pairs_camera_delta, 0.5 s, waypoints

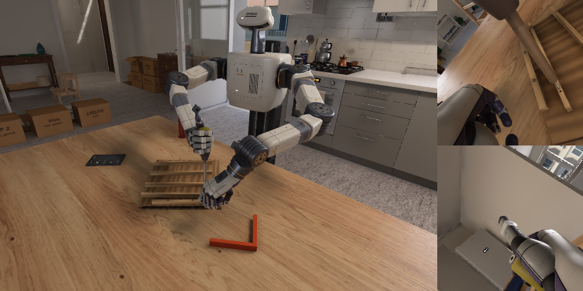R 0 -30 757, 78 5 -62, -62 11 -77, 0, tips 68 94 79, 22 50 89, 5 45 85, -11 42 81, -29 47 76. L -10 196 803, -2 90 43, 97 -9 23, 3, tips 17 -34 107, 19 -60 108, 6 -43 74, -10 -40 66, -21 -39 60. Base. Camera 564, 1 -90 -43

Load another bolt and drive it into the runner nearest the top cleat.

R: position x=-4 y=+8 z=+2 rotation rx=+0.1 ry=-0.1 rz=+0.2 thumb thumb_x=-2 thumb_y=+1 thumb_z=+2 index index_x=+0 index_y=-2 index_z=-4 middle middle_x=+0 middle_y=+0 middle_z=-6 ring ring_x=+0 ring_y=+0 ring_z=-5 little little_x=+0 little_y=+0 little_z=-1 | L: position x=+0 y=+0 z=+0 grip=-1 thumb thumb_x=+0 thumb_y=+0 thumb_z=+0 index index_x=+0 index_y=+0 index_z=+0 middle middle_x=+0 middle_y=+0 middle_z=+0 ring ring_x=+0 ring_y=+0 ring_z=+1 little little_x=+0 little_y=+0 little_z=+0 | base forward=+0 left=+0 turn_left=+0.0
